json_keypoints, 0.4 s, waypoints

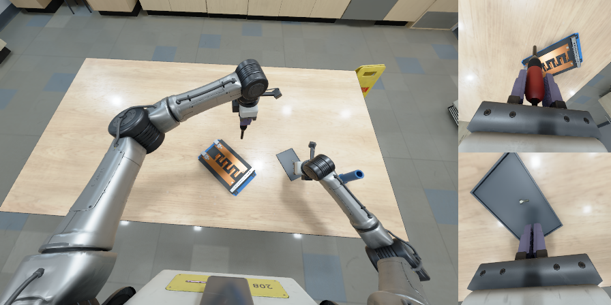R 417 -314 44, 22 -5 -97, 0 -100 5, 3. L 542 -37 256, 0 0 -100, -99 -15 0, 29. Base. Camera 216 3 735, 36 2 -93, 5 -100 0
{"right": {"points": [390.5, -307.8, 160.9, 417.2, -302.6, 43.5, 417.2, -325.4, 44.7]}, "left": {"points": [541.9, -36.9, 375.9, 517.5, -40.3, 255.9, 566.3, -32.8, 255.9]}, "base": [0.0, 0.0, 0.000]}

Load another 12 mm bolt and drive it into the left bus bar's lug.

{"right": {"points": [324.1, -236.0, 177.0, 363.8, -240.8, 63.5, 372.1, -258.2, 68.9]}, "left": {"points": [541.9, -37.0, 376.7, 532.0, -38.1, 256.7, 551.7, -35.1, 256.7]}}
